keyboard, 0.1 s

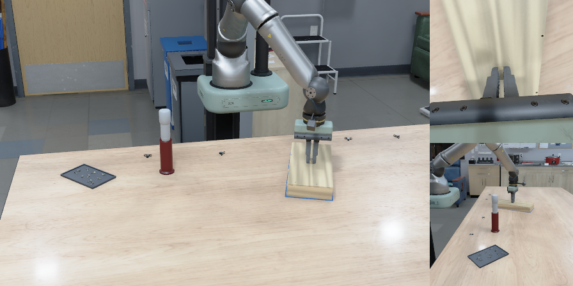R 296 717 1553, 0 100 0, -99 0 17, 7. Base. Camera 771, 0 39 92, 100 0 0

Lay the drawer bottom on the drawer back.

> a1 x7
